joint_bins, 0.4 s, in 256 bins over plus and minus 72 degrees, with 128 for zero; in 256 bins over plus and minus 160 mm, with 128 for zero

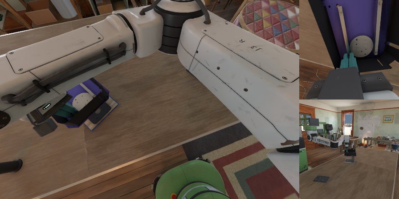R joints -1 80 -86 111 82 -97 80, 669 385 158, 0 0 -100, 52 -85 0, 6. Torso joints 367. Base. Head -20 68. Camera 495 176 502, 34 -13 -93, -34 -94 0

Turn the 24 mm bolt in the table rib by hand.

128 127 128 128 127 128 212 15 129 128 128 128 128 128
